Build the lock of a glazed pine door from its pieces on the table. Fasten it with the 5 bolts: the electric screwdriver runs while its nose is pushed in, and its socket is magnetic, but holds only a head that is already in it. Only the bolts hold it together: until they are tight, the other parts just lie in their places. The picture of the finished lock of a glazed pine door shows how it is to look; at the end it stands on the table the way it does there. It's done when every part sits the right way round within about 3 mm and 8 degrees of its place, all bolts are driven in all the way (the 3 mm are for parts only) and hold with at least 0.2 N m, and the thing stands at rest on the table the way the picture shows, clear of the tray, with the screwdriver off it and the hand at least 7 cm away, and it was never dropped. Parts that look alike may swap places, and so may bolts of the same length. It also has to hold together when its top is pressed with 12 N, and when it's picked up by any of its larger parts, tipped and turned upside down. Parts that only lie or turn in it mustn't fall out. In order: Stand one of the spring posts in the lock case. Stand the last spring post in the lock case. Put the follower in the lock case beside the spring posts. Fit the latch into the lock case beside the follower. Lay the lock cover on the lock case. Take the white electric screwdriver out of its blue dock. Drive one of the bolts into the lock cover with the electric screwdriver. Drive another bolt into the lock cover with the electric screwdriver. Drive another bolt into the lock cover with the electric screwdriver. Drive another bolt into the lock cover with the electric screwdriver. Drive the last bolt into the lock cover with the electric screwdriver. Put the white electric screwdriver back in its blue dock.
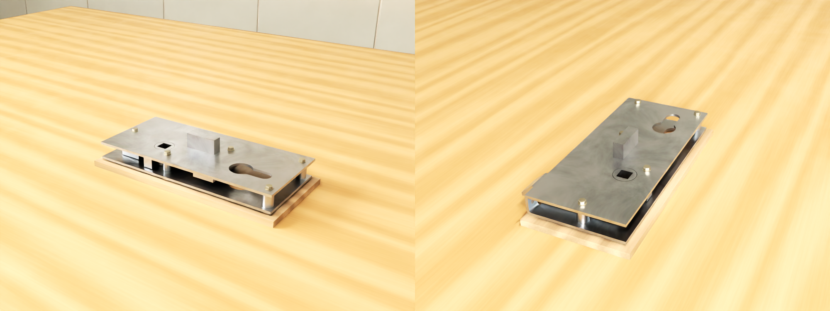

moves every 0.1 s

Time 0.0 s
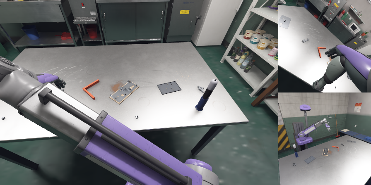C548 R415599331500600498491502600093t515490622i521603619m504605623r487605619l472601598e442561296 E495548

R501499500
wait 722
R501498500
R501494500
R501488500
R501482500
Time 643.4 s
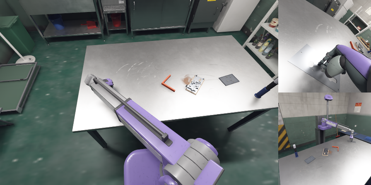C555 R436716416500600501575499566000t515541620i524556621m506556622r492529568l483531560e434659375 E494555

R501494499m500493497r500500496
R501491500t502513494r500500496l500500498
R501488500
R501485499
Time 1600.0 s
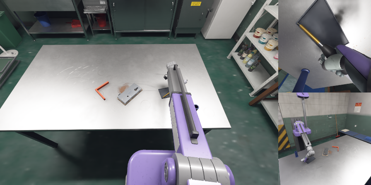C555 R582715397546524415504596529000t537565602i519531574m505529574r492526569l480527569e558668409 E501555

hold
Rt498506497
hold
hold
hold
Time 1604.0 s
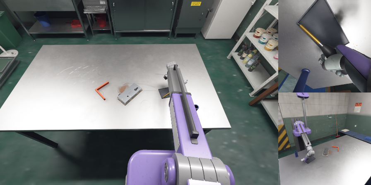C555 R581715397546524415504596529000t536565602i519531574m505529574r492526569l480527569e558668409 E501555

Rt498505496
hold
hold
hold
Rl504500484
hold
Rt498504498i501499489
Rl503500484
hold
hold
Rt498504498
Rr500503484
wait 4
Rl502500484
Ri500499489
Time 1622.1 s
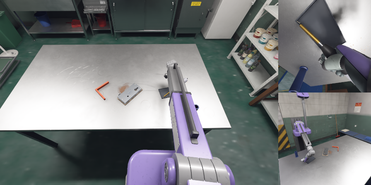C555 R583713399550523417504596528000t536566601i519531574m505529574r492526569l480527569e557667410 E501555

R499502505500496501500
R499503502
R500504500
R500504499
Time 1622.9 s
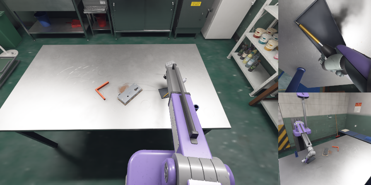C555 R583716401553523418501596528000t536565601i519531573m505529574r492526569l480527569e556669411 E501555

R501499499501500499500
hold
Rl503500484
hold
hold
Rt498505498
hold
hold
hold
hold
hold
hold
Rt497506496
hold
hold
hold
hold
hold
hold
hold
hold
Rt498506497
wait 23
Rt499506496
hold
hold
Ri500499490
hold
hold
Rl503500483
hold
Rt498506496
hold
hold
R500499499i501499490
Rt497506497
R499498498
R499497498
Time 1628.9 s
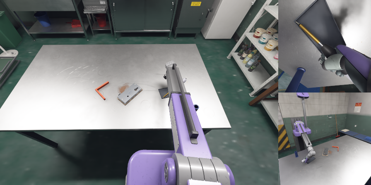C555 R583716401553523418501596528000t536566602i519531573m505529574r492526569l480527569e557669411 E501555

R498497499
R499497499
Rt498505497
R500498499
hold
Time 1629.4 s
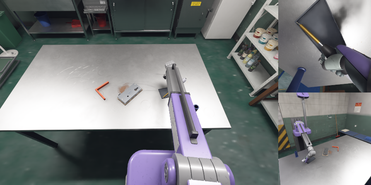C555 R582715400553522418502596528000t536566602i519531574m505529574r492526569l480527569e556669411 E501555

hold
hold
hold
hold
hold
hold
hold
hold
hold
Rl502500484
Rt498504498
hold
Rl503500484
hold
hold
hold
hold
hold
hold
hold
hold
Ri501498490
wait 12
Ri501499490
hold
hold
R500498498
hold
R499499498
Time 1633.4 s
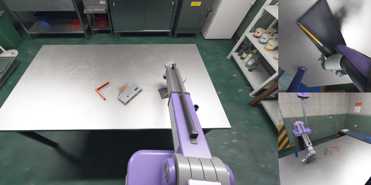C555 R582715400553522418502596528000t536565602i519531574m505529574r492526569l480527569e556669411 E501555

R498499499
R498500499
hold
R500500498
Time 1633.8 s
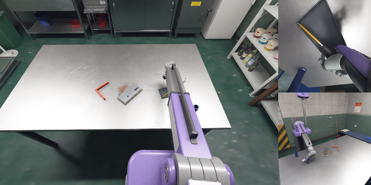C555 R581715400553522418502596528000t536565602i519531574m505529574r492526569l480527569e555669411 E501555

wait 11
Rl503500483
hold
hold
hold
hold
hold
hold
hold
hold
hold
hold
Rt498505497
hold
hold
hold
hold
hold
hold
hold
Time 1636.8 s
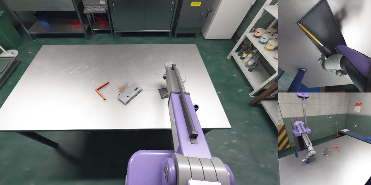C555 R581715400553523418502596528000t536565602i519531574m505529574r492526569l480527569e555669410 E501555

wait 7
Rl502500484
hold
hold
hold
Rl503500484
hold
R500498499
R499498499
hold
R499497499
R500497499
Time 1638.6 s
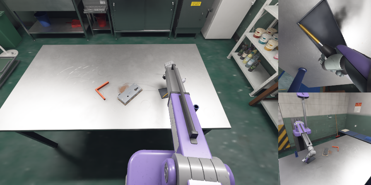C555 R581715400553522418502596528000t536565602i519531574m505529574r492526569l480527569e555669410 E501555

R501496499
R502496500r499503484
R503495501
R504496503
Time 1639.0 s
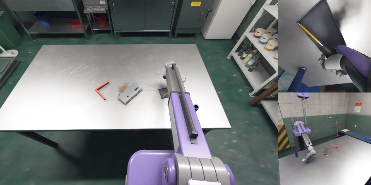C555 R582714400553522418502596528000t536565602i519531574m505529574r491526569l480527569e555668410 E501555

R504496502
R503497501
R502497500
Rr500503484
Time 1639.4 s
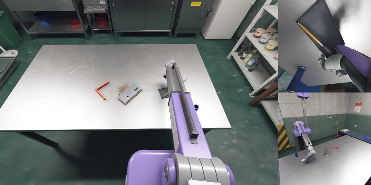C555 R583713401553522418502596528000t536565602i519531574m505529574r491526569l480527569e556667411 E501555

hold
hold
hold
hold
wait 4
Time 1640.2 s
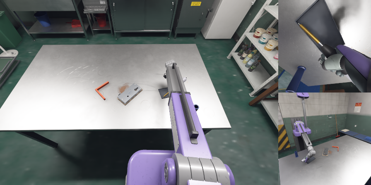C555 R583713401553522418502596528000t536565602i519531574m505529574r492526569l480527569e556667411 E501555

hold
hold
hold
Rl503500483
hold
hold
Rr500502483
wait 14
Rl503500484
hold
hold
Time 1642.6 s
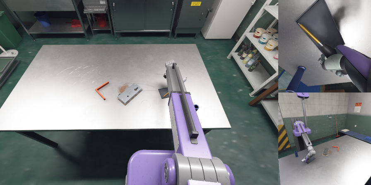C555 R583713401553522418502596528000t536565602i519531574m505529574r492526569l480527569e556667411 E501555

hold
Rt498504497
hold
hold
hold
Rr501503483
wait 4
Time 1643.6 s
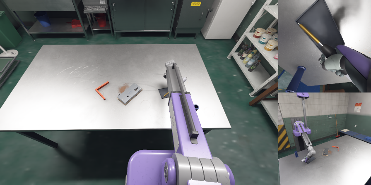C555 R583713401553522418502596528000t536565602i519531574m505529574r492526569l480527569e556667411 E501555

Rt498504499r500502483l502500484
hold
hold
hold
Rr499502483
hold
Ri500499490l503500484
hold
hold
Rt498505497
Ri501499490
Rr500503483
hold
hold
hold
Rt498505496
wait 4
Rt498504498
hold
hold
hold
Rr501503483
Rt498504498
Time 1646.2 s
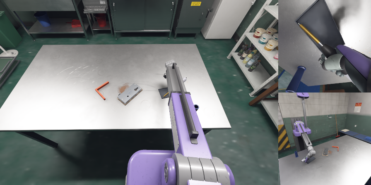C555 R583713401553522418502596528000t536566601i519531574m505529574r492526569l480527569e556667411 E501555

hold
hold
Ri502499490
Rr500502483
hold
Ri501499490
hold
Rr499502483
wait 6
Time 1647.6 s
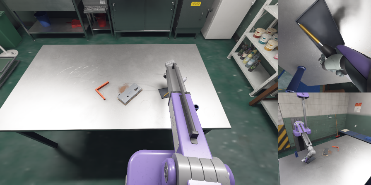C555 R583713401553522418502596528000t536565601i519531574m505529574r491526569l480527569e556667411 E501555

hold
Rr500503483
Ri500499490
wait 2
R501495500
R501491501
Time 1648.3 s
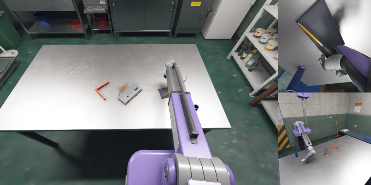C555 R583713401553522418502596528000t536565601i519531574m505529574r492526569l480527569e556667411 E501555

R498483504501499499500
R492477507503499497500i501499490
R482471512505497495500
R473468516507496492500
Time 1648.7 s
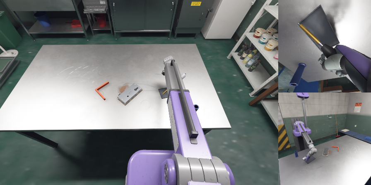C555 R579704405556523421506595532000t536565601i519531574m505529574r492526569l480527569e552661412 E501555

R463467518509494489500
R457468517511494487500
R453471516512493486500
R452474514513493485500t498505498
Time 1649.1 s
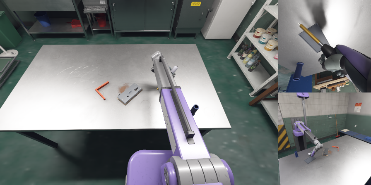C555 R563694411566522429519587545000t536565601i519531574m505529574r492526569l480527569e532652412 E501555

R450476512514493485500
R450478509514493485500
R450480505514492486500
R452483501515492486500
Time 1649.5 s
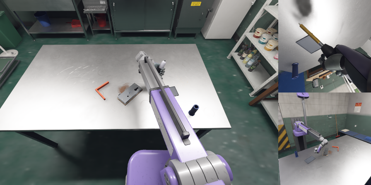C555 R545686415577520439530573562000t536565602i519531574m505529574r492526569l480527569e509648407 E501555

R452485499515492487500
R451487499515492487500
R450487498515491488500
R450487495515491489500r500503483
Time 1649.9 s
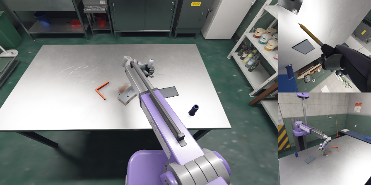C555 R527681415586517452533553578000t536565602i519531573m505529574r492526569l480527569e488650397 E501555

R449487491516490490500
R448489489516489490500
R450493487515489491500
R453497485514489492500
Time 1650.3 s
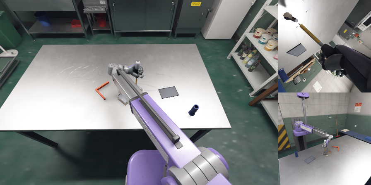C555 R508678412594513467527532591000t536565602i519531573m505529574r492526569l480527569e469653384 E501555

R460503486512490494500
R469507488509492496500
R482510493505495498500
R491511496
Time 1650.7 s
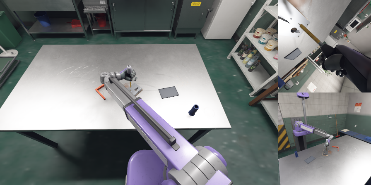C555 R497681409597510478520521596000t536565602i519531573m505529574r492526569l480527569e458659374 E501555

R497508499501499500500
R499505500i502499490
R500501500500500501500
R501500499
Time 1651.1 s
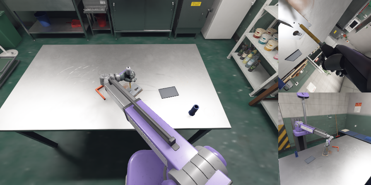C555 R496684409597509478519520596000t536565602i519531574m505529574r492526569l480527569e457662374 E501555

Ri501499490
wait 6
Rt497505496
hold
hold
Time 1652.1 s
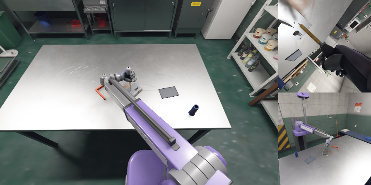C555 R496684409597510478520520596000t536566601i519531574m505529574r492526569l480527569e457662374 E501555

hold
Rt498504498i500499490
hold
hold
hold
Rt498503499
hold
Ri501499490r500502483
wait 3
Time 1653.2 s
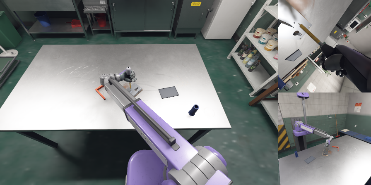C555 R496684409597510478520520596000t536565602i519531573m505529574r492526569l480527569e457662374 E501555

hold
hold
hold
hold
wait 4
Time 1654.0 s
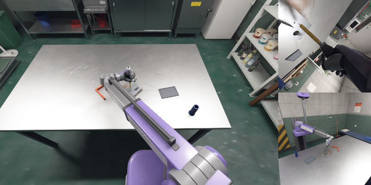C555 R496684409597510478520520596000t536565602i519531573m505529574r492526569l480527569e457662374 E501555

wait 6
Rl502500484
hold
hold
hold
Rl503500484
hold
hold
hold
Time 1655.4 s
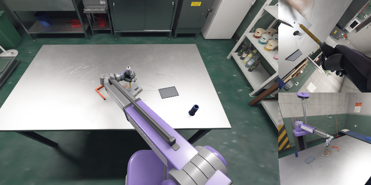C555 R496684409597510478520520596000t536565602i519531573m505529574r492526569l480527569e457662374 E501555

hold
hold
Rr499502483
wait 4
Ri502499490
hold
Rr500503483
Ri501499490
hold
Rt498504498
hold
hold
hold
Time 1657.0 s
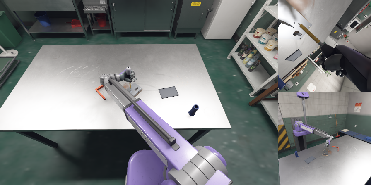C555 R496684409597510478520520596000t536565602i519531574m505529574r492526569l480527569e457662374 E501555

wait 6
Ri500499490
hold
hold
hold
hold
hold
Rt499505497i501499490
hold
R501498497r500503483
R502499495
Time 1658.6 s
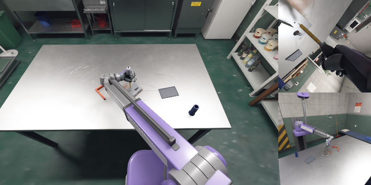C555 R497684409597510478520520596000t537565602i519531573m505529574r492526569l480527569e457662374 E501555

R502500494
R502502495
R501502496
R500502498
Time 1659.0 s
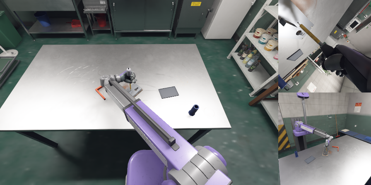C555 R497685407597510478520520596000t537565602i519531573m505529574r492526569l480527569e458663372 E501555

R500501499
R501501500t498505498
R501501499
hold
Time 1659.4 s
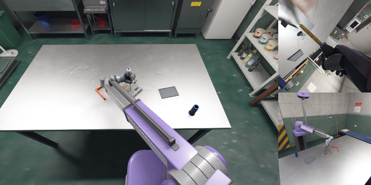C555 R497686407597510478520521596000t537565602i519531573m505529574r492526569l480527569e458664372 E501555

R500500499t497505497
hold
hold
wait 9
R502498499
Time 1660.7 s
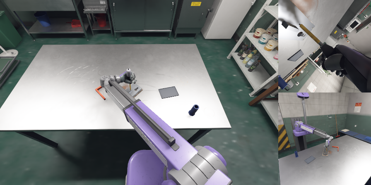C555 R497686407597510478520520596000t536565602i519531573m505529574r492526569l480527569e457664372 E501555

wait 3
R501499499
hold
hold
R501498499
Rt498504497
hold
Rr500502483
hold
R502500499
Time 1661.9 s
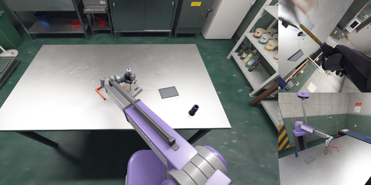C555 R497686407597510478520521596000t536566601i519531573m505529574r492526569l480527569e458664372 E501555

R502501499
R502503499
R503503499i501499491
R502503499t498504498
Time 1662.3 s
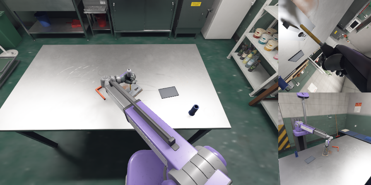C555 R497687407597511478519520596000t536565601i519531573m505529574r492526569l480527569e458665372 E501555

hold
hold
R502502500
hold
